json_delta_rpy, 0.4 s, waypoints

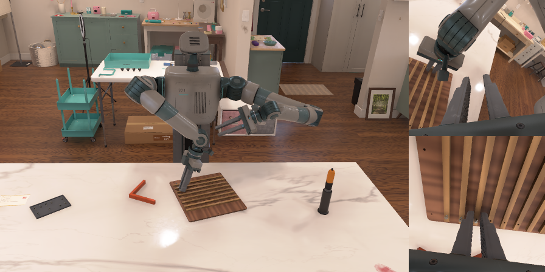R 568 -50 791, 13 -30 -94, 95 31 3, 13. L 448 121 1028, -1 -91 -42, -70 -29 65, 24. Base. Camera 1974 -41 1775, -89 5 -45, 5 100 3

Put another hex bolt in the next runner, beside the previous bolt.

{"right": {"position": {"x": 4.9, "y": -11.0, "z": 26.2}, "rotation": {"roll": 1.2, "pitch": -1.3, "yaw": -1.0}}, "left": {"position": {"x": -0.1, "y": -0.1, "z": 0.0}}, "base": {"forward": 0.0, "left": -0.1, "turn_left": 0.0}}
